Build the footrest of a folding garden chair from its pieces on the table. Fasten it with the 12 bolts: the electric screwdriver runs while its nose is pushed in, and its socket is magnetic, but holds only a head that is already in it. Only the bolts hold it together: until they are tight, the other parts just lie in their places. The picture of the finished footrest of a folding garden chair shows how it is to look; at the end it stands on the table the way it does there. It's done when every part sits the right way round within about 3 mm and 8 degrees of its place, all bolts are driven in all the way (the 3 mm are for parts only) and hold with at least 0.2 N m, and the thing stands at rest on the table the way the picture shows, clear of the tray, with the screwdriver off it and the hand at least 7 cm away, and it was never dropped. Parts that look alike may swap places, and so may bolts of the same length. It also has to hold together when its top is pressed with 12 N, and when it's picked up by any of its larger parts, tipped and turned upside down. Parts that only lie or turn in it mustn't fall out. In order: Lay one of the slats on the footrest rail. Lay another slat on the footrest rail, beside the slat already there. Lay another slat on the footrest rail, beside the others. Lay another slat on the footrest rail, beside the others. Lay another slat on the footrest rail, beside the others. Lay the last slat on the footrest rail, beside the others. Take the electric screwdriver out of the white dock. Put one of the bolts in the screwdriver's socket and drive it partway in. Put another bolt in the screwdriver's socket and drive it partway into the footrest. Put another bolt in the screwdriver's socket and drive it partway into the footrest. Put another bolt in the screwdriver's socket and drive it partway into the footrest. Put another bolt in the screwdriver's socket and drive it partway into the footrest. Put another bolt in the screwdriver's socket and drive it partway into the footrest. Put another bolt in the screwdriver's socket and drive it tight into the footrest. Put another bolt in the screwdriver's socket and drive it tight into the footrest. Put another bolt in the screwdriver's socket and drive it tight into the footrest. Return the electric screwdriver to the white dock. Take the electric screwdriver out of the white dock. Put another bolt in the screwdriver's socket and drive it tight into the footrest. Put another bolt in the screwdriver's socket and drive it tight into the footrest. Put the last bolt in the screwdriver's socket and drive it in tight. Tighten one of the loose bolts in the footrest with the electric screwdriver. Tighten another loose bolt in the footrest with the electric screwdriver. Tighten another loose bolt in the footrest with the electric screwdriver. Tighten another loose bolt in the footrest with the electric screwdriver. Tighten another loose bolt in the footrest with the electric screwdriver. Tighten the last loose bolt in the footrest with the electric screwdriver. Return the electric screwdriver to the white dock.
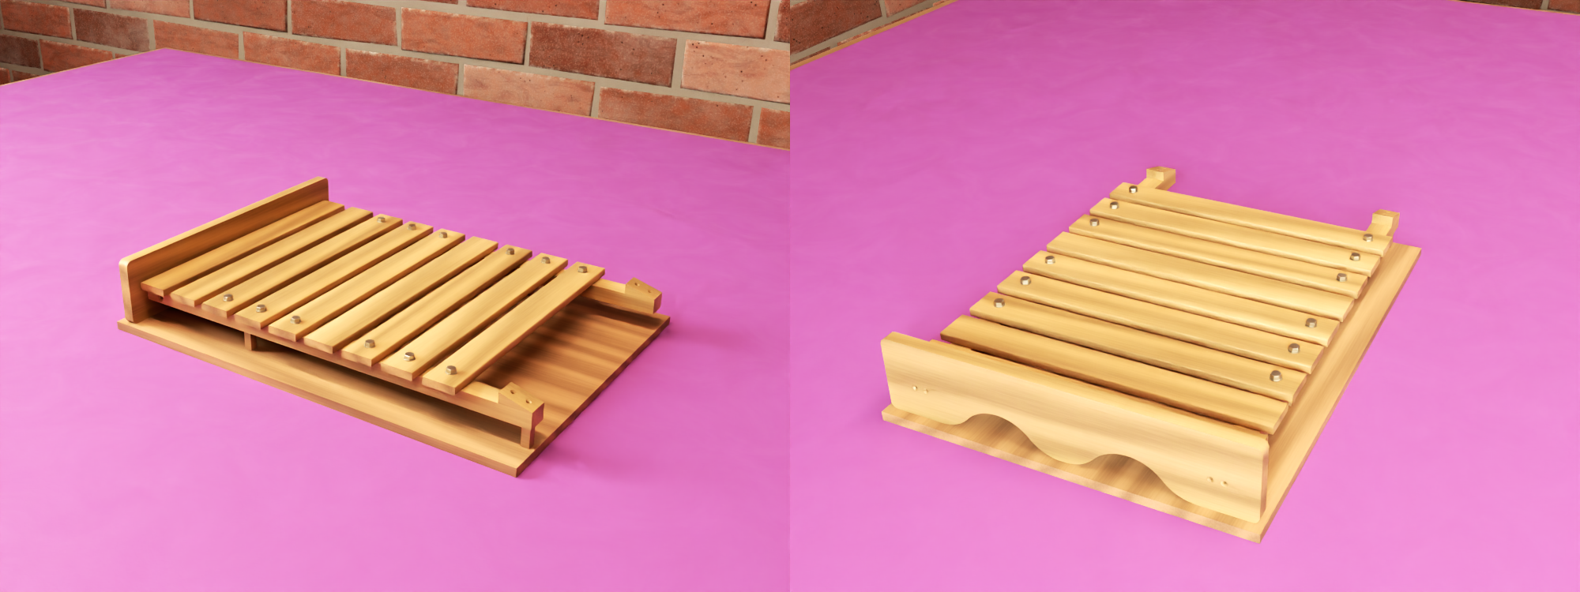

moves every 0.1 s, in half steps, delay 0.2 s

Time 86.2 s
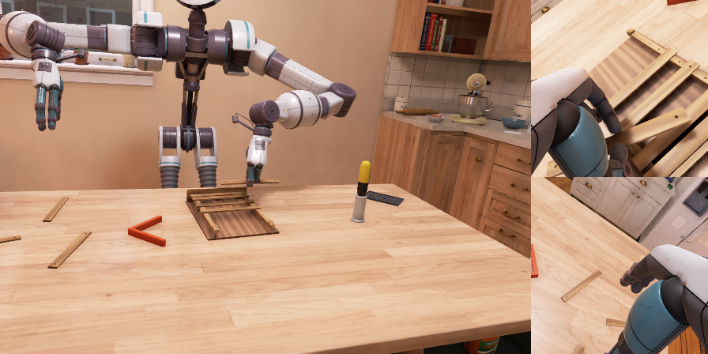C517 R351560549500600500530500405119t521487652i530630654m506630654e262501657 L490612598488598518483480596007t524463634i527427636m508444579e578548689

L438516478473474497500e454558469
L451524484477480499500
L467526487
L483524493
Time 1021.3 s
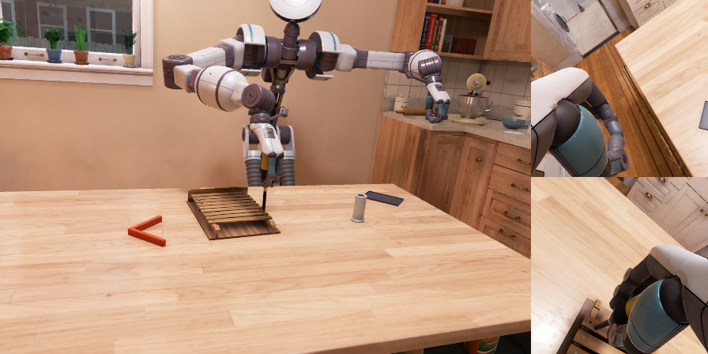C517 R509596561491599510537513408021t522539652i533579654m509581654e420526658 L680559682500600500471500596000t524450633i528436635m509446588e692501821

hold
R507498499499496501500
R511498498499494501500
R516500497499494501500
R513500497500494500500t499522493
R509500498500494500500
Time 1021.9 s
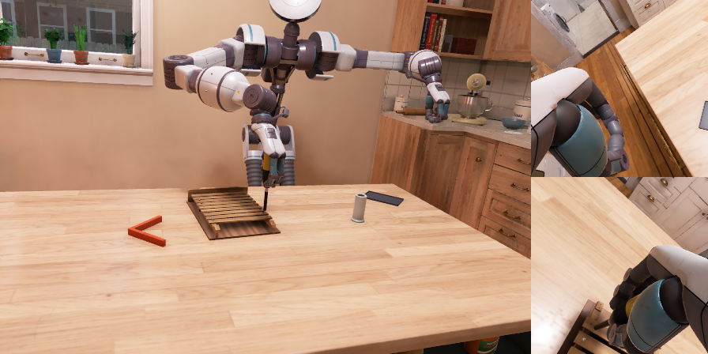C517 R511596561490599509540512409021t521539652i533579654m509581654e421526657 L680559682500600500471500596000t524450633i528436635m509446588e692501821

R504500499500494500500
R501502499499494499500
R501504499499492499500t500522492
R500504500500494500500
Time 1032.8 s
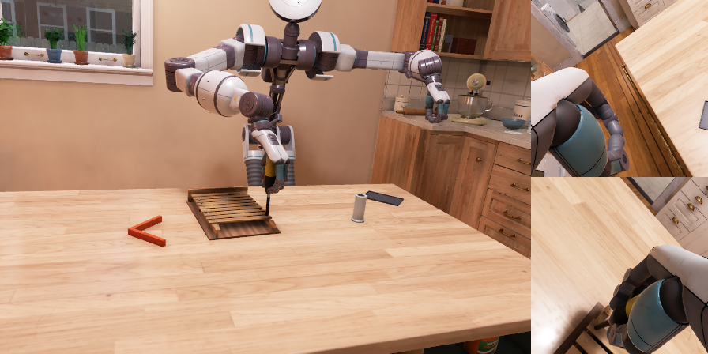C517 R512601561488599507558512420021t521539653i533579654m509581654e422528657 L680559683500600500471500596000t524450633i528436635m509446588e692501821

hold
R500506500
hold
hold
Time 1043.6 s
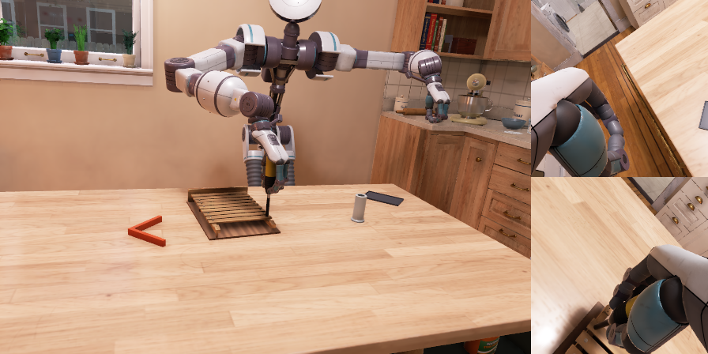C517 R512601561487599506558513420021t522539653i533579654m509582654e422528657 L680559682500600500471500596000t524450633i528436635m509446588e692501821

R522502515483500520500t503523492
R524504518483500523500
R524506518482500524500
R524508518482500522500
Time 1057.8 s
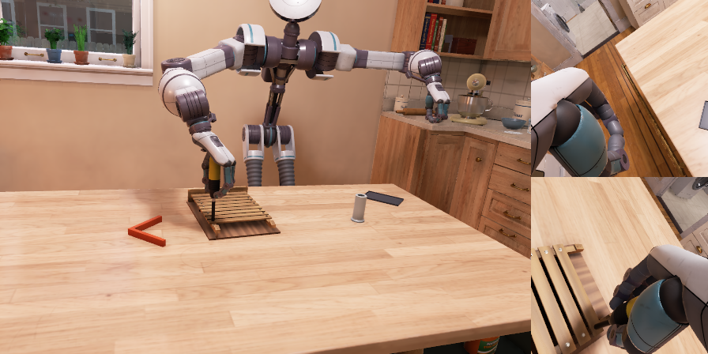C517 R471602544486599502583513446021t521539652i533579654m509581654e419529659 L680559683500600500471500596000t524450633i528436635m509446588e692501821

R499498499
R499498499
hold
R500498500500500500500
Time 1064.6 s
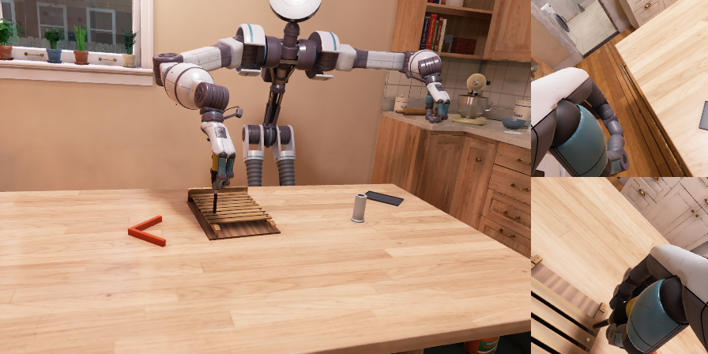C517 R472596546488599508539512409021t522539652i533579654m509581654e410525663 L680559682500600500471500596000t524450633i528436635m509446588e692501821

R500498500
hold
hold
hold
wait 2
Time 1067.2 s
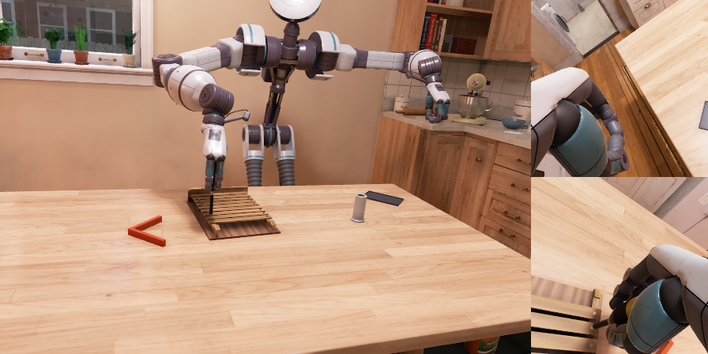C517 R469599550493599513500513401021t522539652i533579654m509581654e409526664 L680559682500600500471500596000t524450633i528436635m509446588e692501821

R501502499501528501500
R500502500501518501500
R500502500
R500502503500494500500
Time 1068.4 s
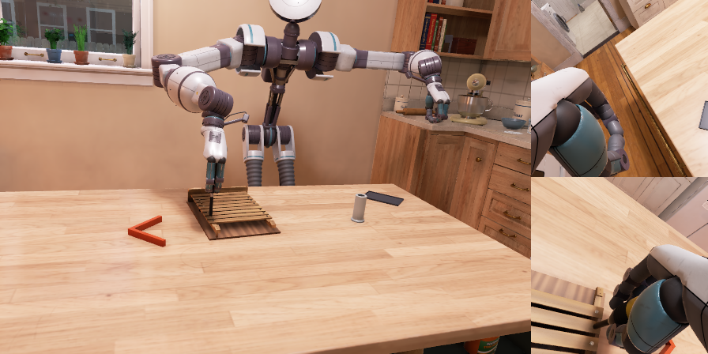C517 R469600550489599511517513402021t522539652i533579654m509581654e407526665 L680559683500600500471500596000t524450633i528436635m509446588e692501821

R500500500501460499500
R499500501499460499500
R496500501499460499500
R496496501499462499500
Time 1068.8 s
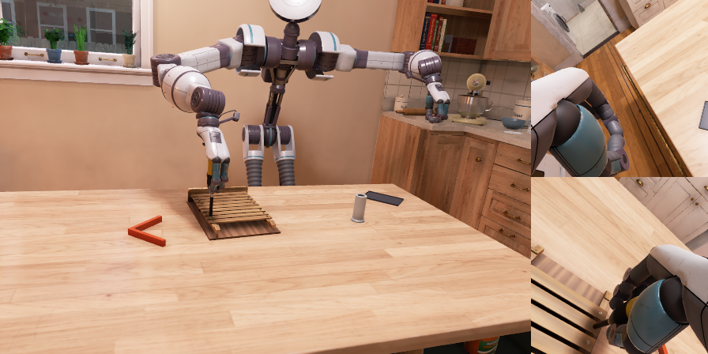C517 R469600550487599508543513411021t522539652i533579654m509581654e407526666 L680559682500600500471500596000t524450633i528436635m509446588e692501821

R499496501499462499500e503498497
R500496503500460500500
R500498500500460500500
R500498500501460499500
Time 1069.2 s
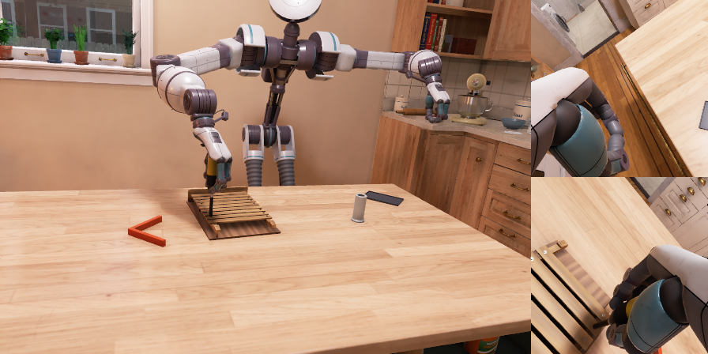C517 R468600551485599504566513426021t522539652i533579654m509581654e407527666 L680559682500600500471500596000t524450633i528436635m509446588e692501821

R499498501501462499500
R500498500500474500500
R500498500500488500500
hold
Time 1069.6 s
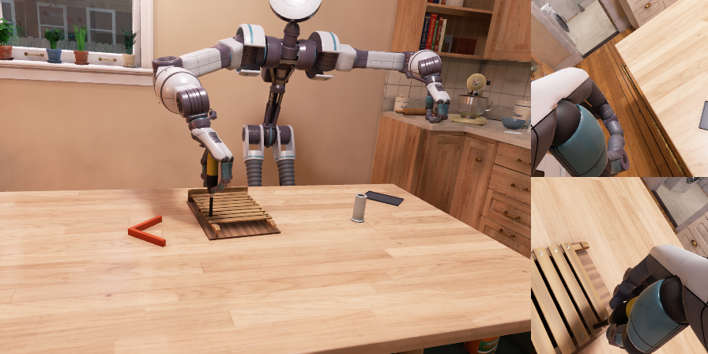C517 R468600551485599500582513445021t522539652i533579654m509581654e409528665 L680559682500600500471500596000t524450633i528436635m509446588e692501821

hold
hold
hold
hold
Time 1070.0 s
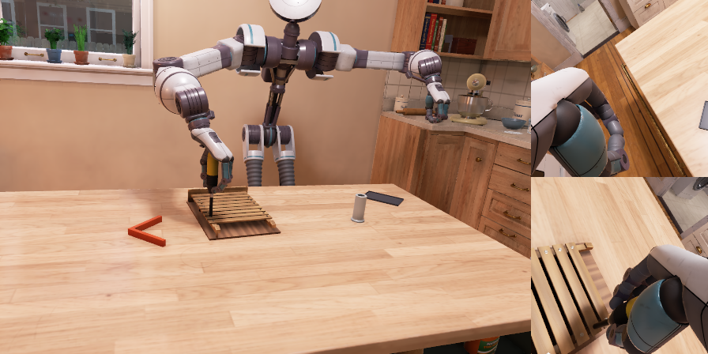C517 R468600551485599500583513446021t522539652i533579654m509581654e410528664 L680559682500600500471500596000t524450633i528436635m509446588e692501821

hold
hold
hold
hold
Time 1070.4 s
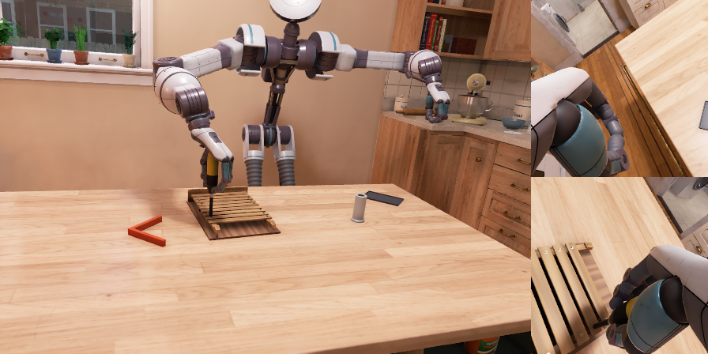C517 R468600551485599500583513446021t522539652i533579654m509581654e410528664 L680559682500600500471500596000t524450633i528436635m509446588e692501821

hold
hold
hold
R500500500
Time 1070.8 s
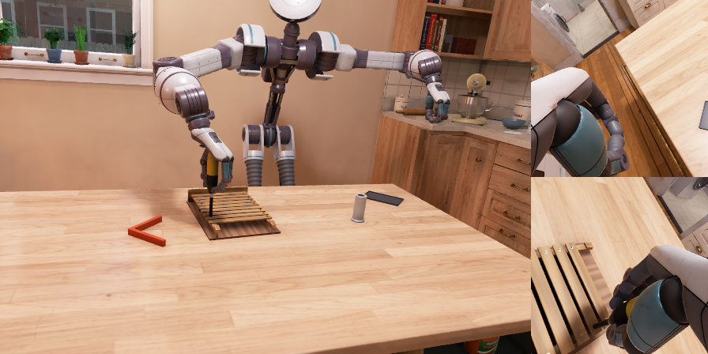C517 R468600551485599500583513446021t522539652i533579654m509581654e410528664 L680559682500600500471500596000t524450633i528436635m509446588e692501821

R500502500
hold
hold
hold
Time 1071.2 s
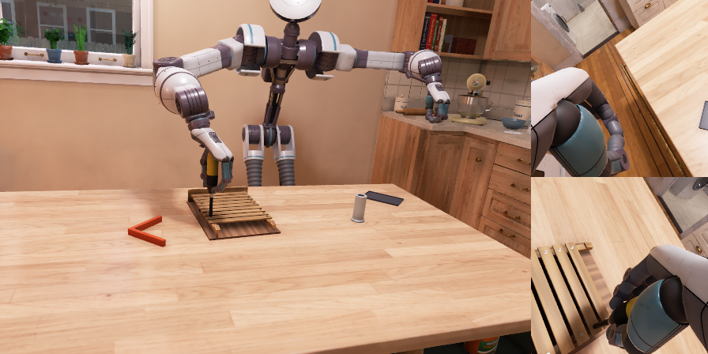C517 R468600551485599500583513446021t522539652i533579654m509581654e410529664 L680559683500600500471500596000t524450633i528436635m509446588e692501821

hold
hold
hold
hold
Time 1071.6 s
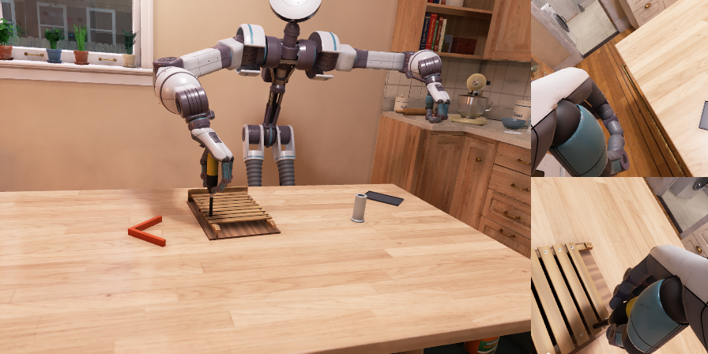C517 R468600551485599500583513446021t522539652i533579654m509581654e410529664 L680559683500600500471500596000t524450633i528436635m509446588e692501821

hold
R500504500
hold
R500506500
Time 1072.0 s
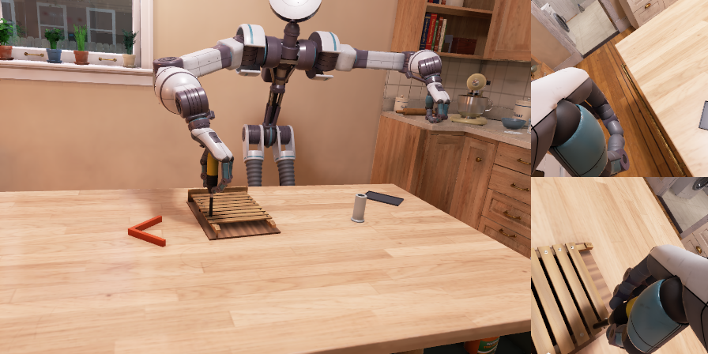C517 R468601551485599500583513446021t522539652i533579654m509581654e410529664 L680559683500600500471500596000t524450633i528436635m509446588e692501821

R500508500
R499510499
R499510499
hold
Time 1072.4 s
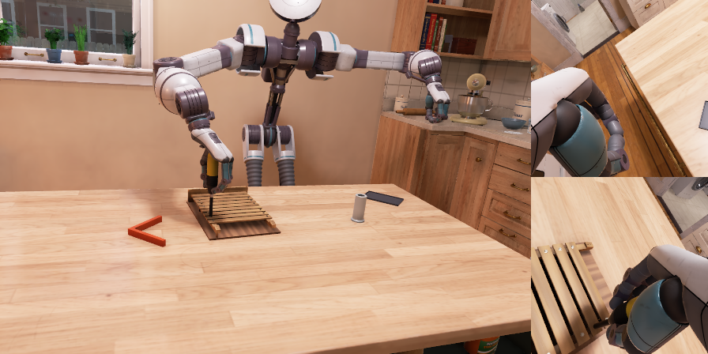C517 R468601551485599500583513446021t522539652i533579654m509581654e410529664 L680559683500600500471500596000t524450633i528436635m509446588e692501821

R500508500
hold
hold
hold
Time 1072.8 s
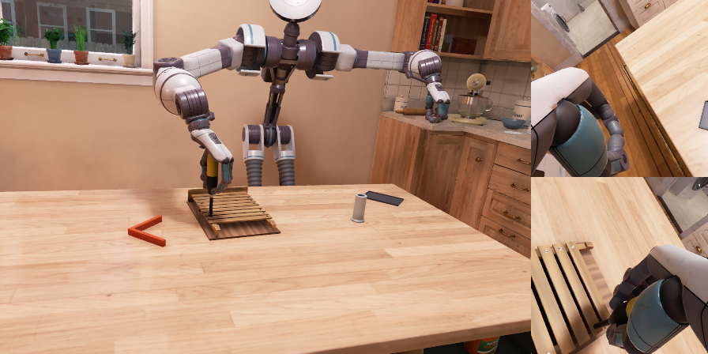C517 R468601551485599500583513446021t522539652i533579654m509581654e410529664 L680559683500600500471500596000t524450633i528436635m509446588e692501821

hold
hold
hold
R499508499
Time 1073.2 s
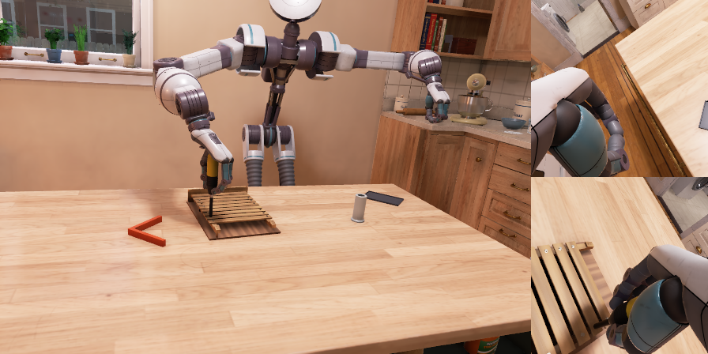C517 R468601551485599500583513446021t522539652i533579654m509581654e410529664 L680559683500600500471500596000t524450633i528436635m509446588e692501821

hold
hold
hold
hold
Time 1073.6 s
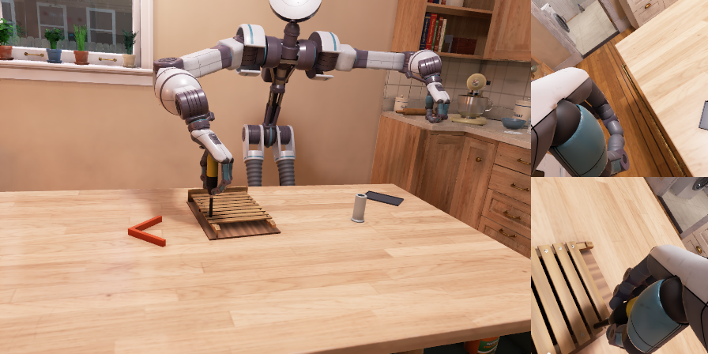C517 R468602551485599500583513446021t522539652i533579654m509581654e410529664 L680559683500600500471500596000t524450633i528436635m509446588e692501821

hold
hold
hold
R500508500
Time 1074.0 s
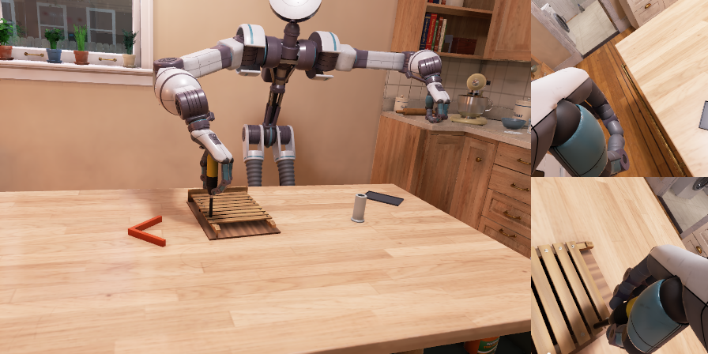C517 R468602551485599500583513446021t522539652i533579654m509581654e410529664 L680559683500600500471500596000t524450633i528436635m509446588e692501821

hold
Rt504523493i499495499
Rt509523493i499497499
Rt508524492
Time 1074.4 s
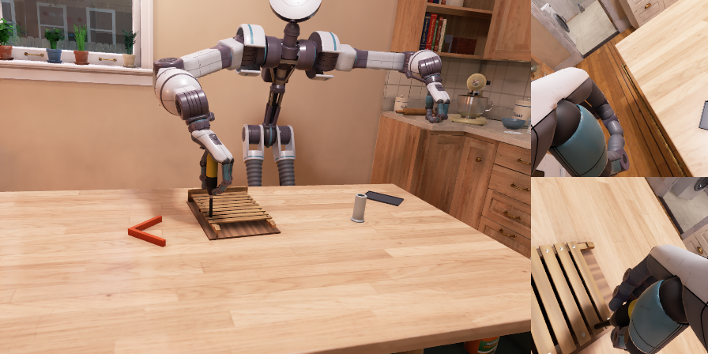C517 R468602551485599500584513447021t517538652i533577654m510582654e410529664 L680559683500600500471500596000t524450633i528436635m509446588e692501821

hold
Ri499494498
hold
hold
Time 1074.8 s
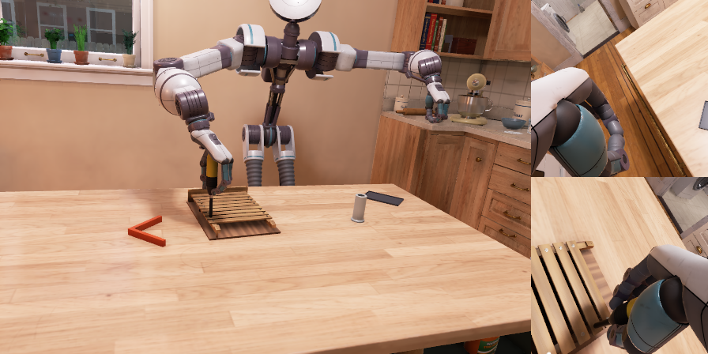C517 R468602551485599500583513446021t521539652i533579654m509581654e410529664 L680559683500600500471500596000t524450633i528436635m509446588e692501821

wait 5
R500504500
R501498499
R501496499
R500496500
R500498500
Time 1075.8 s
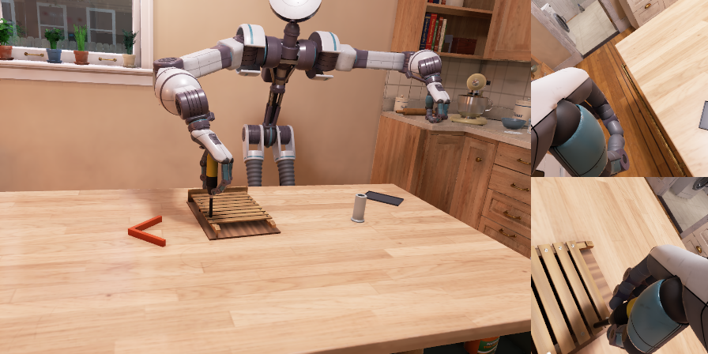C517 R468601551484599500583513446021t521539652i534579654m509581654e410529664 L680559683500600500471500596000t524450633i528436635m509446588e692501821

hold
hold
hold
hold
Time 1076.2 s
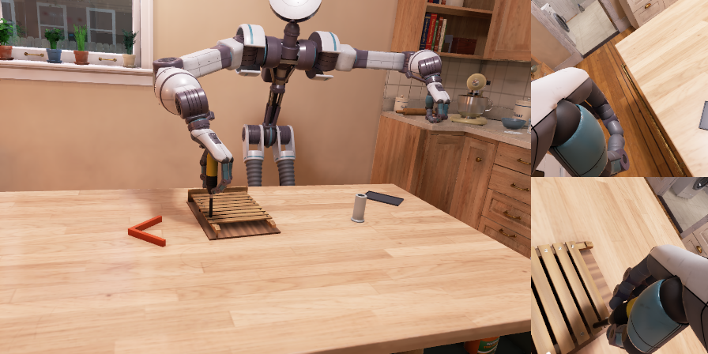C517 R468601551485599500583513446021t522539652i534579654m509581654e410529664 L680559682500600500471500596000t524450633i528436635m509446588e692501821

Rt504523492
hold
hold
hold
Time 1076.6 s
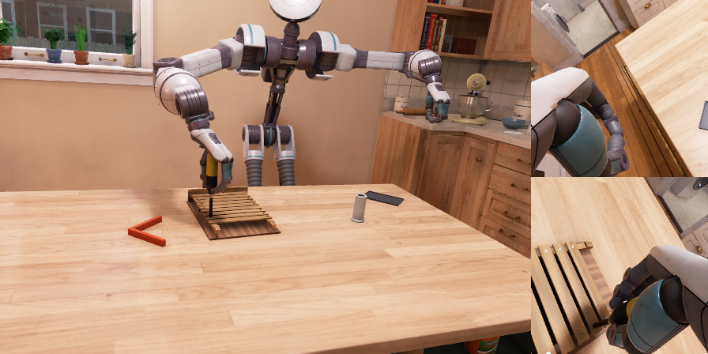C517 R468601551485599500583513446021t522539652i534579654m509581654e410529664 L680559682500600500471500596000t524450633i528436635m509446588e692501821

hold
hold
hold
hold
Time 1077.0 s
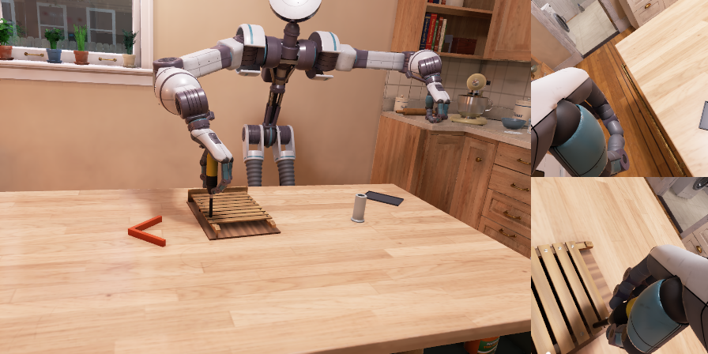C517 R468601551484599500583513446021t522539652i534579654m509581654e410529664 L680559682500600500471500596000t524450633i528436635m509446588e692501821

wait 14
Rt503523492
hold
hold
hold
hold
hold
hold
hold
hold
hold
hold
hold
hold
R501498501497500500500
R507498507493500504500
R510498515485500508500t502523492
R513500521478500511500e460486522
R515502526475500514500
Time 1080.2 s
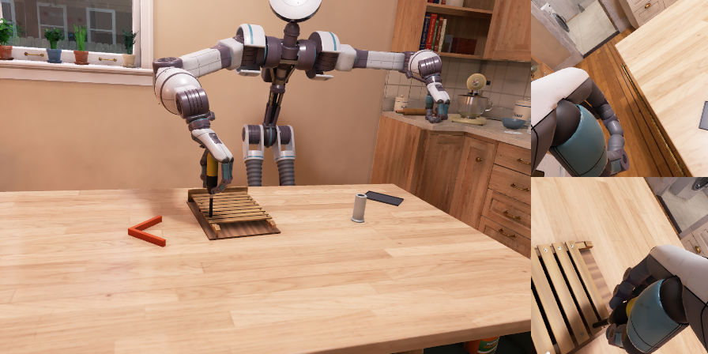C517 R468601551482598497583513445021t522539652i534579654m509581654e407528666 L680559682500600500471500596000t524450633i528436635m509446588e692501821

R514506528474500515500
R515508526475500514500
R514510525477500513500
R513510521480500510500
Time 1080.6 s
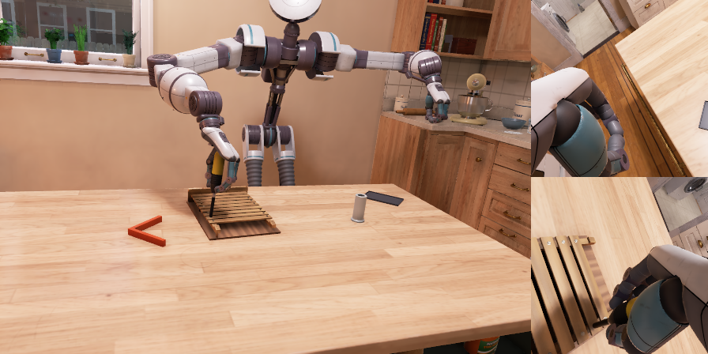C517 R471602555472594481581513443021t523539652i534579654m509581654e400526671 L680559683500600500471500596000t524450633i528436635m509446588e692501821

R510506515485500508500
R507502507
R504494504
R504486504
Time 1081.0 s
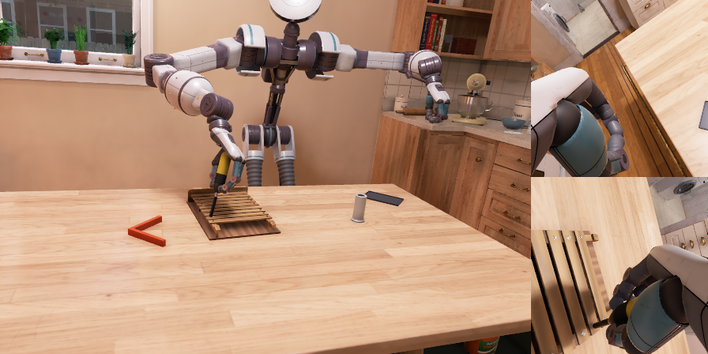C517 R473603559465589470580511441021t523539652i534579654m509581654e398527673 L680559683500600500471500596000t524450633i528436635m509446588e692501821

R505474506
R503468503504502496500
R497470497506512492500
R494478490508522488500
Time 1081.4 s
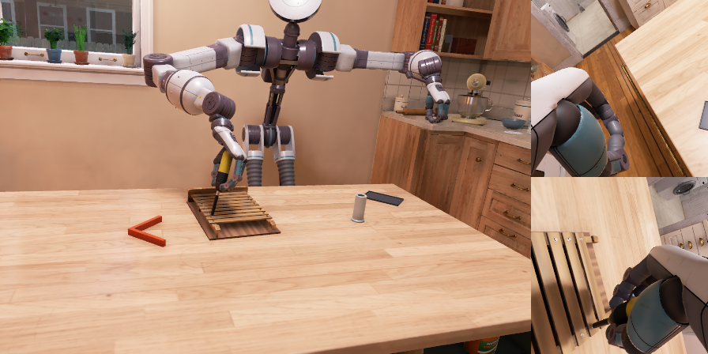C517 R474600559465589470580511441021t523539652i534579654m509581654e397526673 L680559682500600500471500596000t524450633i528436635m509446588e692501821

R492486485509530486500
R491488484511534485500e512496489
R490488482511534485500
R490490482511532485500
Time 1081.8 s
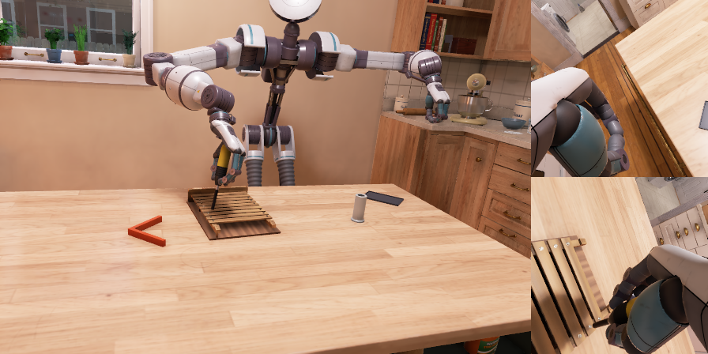C517 R473597558469593481571509430021t523539652i534579654m509581654e399526672 L680559682500600500471500596000t524450633i528436635m509446588e692501821

R491494484514532485500
R491496484515532484500t501523492
R491496484516532485500
R492500488515528487500
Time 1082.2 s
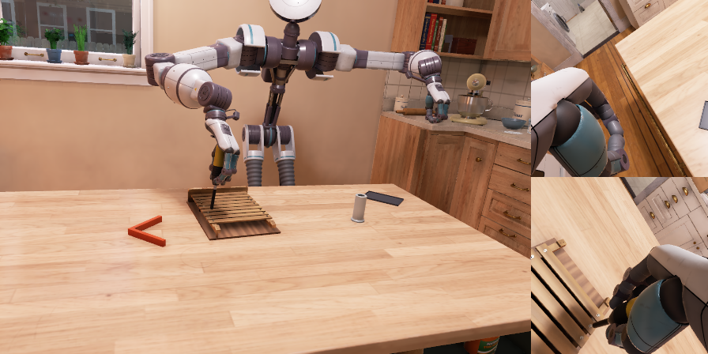C517 R471595555477597496554509416021t523539652i534579654m509581654e402526670 L680559683500600500471500596000t524450633i528436635m509446588e692501821

R495502491512522489500
R495504494507516493500
R497502497504508496500
hold
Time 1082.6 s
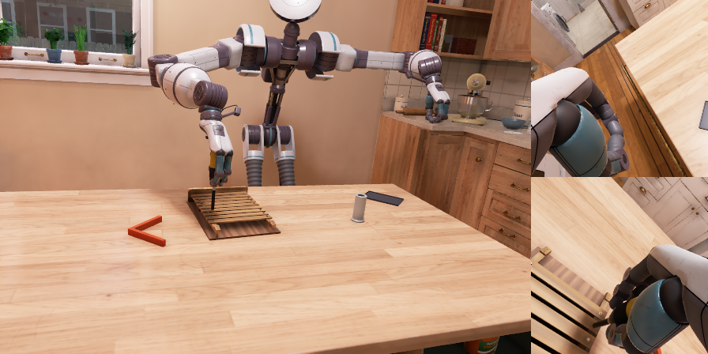C517 R469596553486599509539513409021t523539652i534579654m509581654e405527668 L680559682500600500471500596000t524450633i528436635m509446588e692501821

hold
hold
hold
hold
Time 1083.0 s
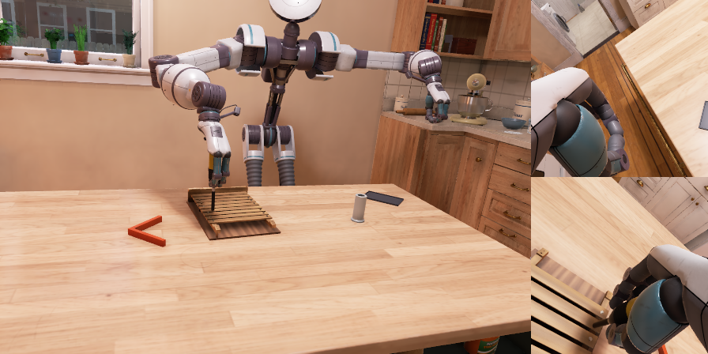C517 R469596553488599510537514408021t523539652i534579654m509581654e405527667 L680559682500600500471500596000t524450633i528436635m509446588e692501821

hold
Rt500523492
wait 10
R499498501500504500500
R495498507500516500500e493492504
R489500512500528500500
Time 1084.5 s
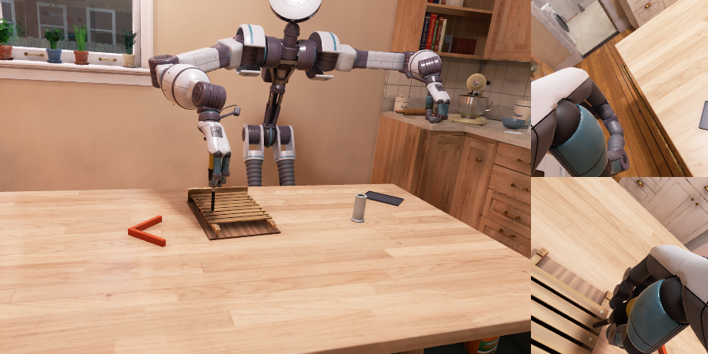C517 R469596553488599510537514408021t522539652i534579654m509581654e405527667 L680559682500600500471500596000t524450633i528436635m509446588e692501821

R485502516499534501500
R485506516499534501500
R489506512500534500500
R495506507500534500500
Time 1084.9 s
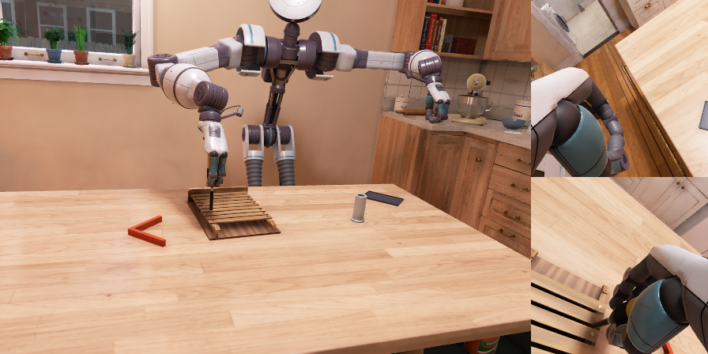C517 R467597555489599512519514403021t522539652i534579654m509581654e402526669 L680559682500600500471500596000t524450633i528436635m509446588e692501821

R500506503500534500500
R501506501500534500500
R500502500501530501500e515498490
R499502499500524503500
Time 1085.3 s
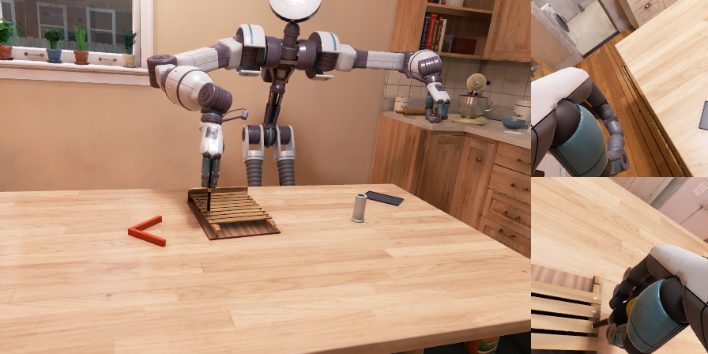C517 R466599557494599514495514401021t522539652i534579654m509581654e404528669 L680559682500600500471500596000t524450633i528436635m509446588e692501821

R499500499499514501500
R501504501500504500500
R500500503500492500500
R501500504500482500500
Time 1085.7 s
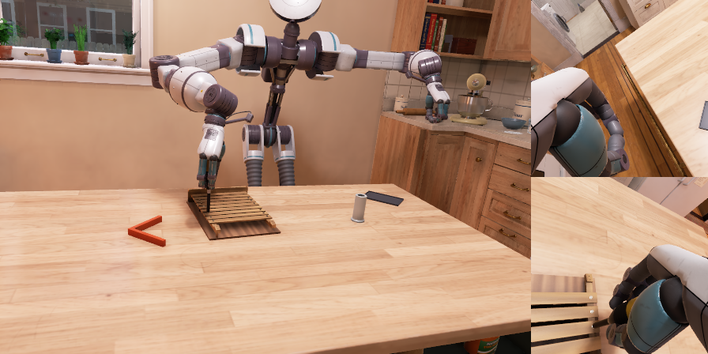C517 R466600557495599515480514403021t522539652i534579654m509581654e405528667 L680560682500600500471500596000t524450633i528436635m509446588e692501821

R500500506500472500500
R498500504500464500500
R499500501500460500500
R499500499500460500500
